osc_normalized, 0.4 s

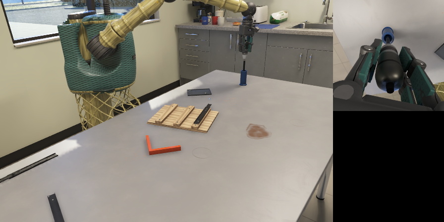R 935 17 996, -2 -1 -100, -86 -51 2, 33. Base. Camera 831 -1718 1374, -22 88 -42, 98 21 -6

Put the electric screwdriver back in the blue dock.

[0.002, -0.012, -0.320, 0.000, 0.001, 0.007, 0.59, 0.000, 0.000, 0.000]
